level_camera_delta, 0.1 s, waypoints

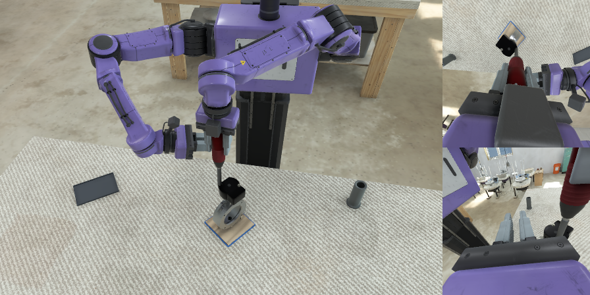R -30 720 723, 97 18 14, 14 0 -99, 18. L -24 646 633, -1 100 1, -96 -1 29, 35. Camera 1008, -2 72 70, 100 3 0

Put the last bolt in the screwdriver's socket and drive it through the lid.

R500500500 L500504500500500500465
